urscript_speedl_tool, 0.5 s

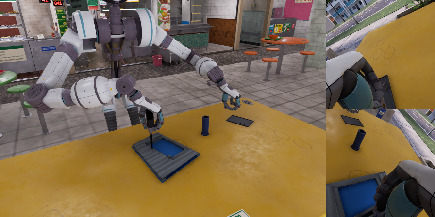R -74 549 988, -5 100 -1, 99 5 -10, 23, tips 20 31 152, 33 72 153, 8 77 154. L 418 614 1293, 6 100 -6, -83 8 55, 0, tips 25 -50 133, 28 -66 135, 9 -55 81. Base. Camera 1458, -1 42 91, 100 3 0

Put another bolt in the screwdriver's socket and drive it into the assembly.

speedl(in_tool([0.000, 0.000, 0.000, 0.00, 0.00, 0.00]), a=5) # right
rq_move(238) # right
set_thumb([0.000, 0.000, 0.000]) # right
set_index([0.000, 0.000, 0.000]) # right
set_middle([0.000, 0.000, 0.000]) # right
speedl(in_tool([0.047, 0.040, -0.049, 0.01, 0.05, 0.70]), a=5) # left
rq_move(255) # left
set_thumb([0.000, 0.000, 0.000]) # left
set_index([0.000, 0.000, 0.000]) # left
set_middle([0.000, 0.000, 0.000]) # left
set_base([0.000, 0.000, 0.000])
